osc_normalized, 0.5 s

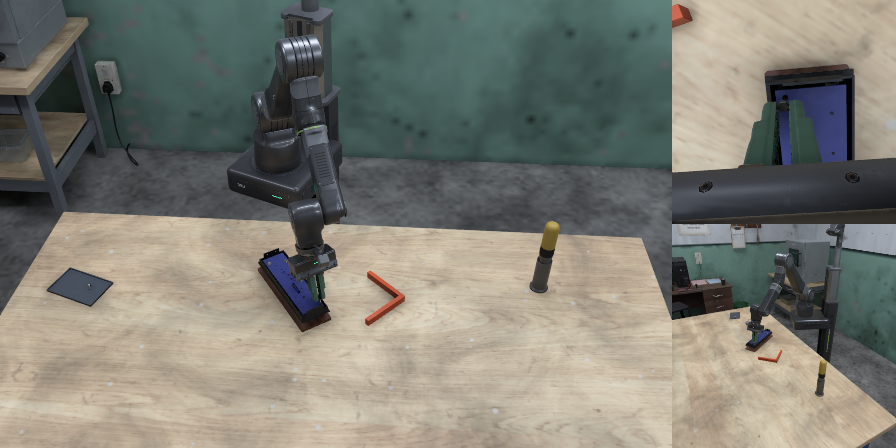R 493 375 72, 12 19 -97, 84 -54 0, 8. Base. Camera 1584 1017 1344, -68 -37 -64, -46 89 -2

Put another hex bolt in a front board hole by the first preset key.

[0.020, 0.008, -0.051, -0.013, 0.017, 0.000, 0.99, 0.000, 0.000, 0.000]
